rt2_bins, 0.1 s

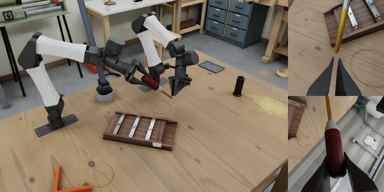R 316 63 238, 76 54 -36, -20 72 66, 35. L 322 213 114, 50 -47 -73, -87 -25 -43, 11. Camera 1027 -464 782, -67 47 -58, 59 81 -2

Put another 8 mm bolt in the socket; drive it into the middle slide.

0 126 127 128 116 126 136 153 127 127 131 133 125 113 208
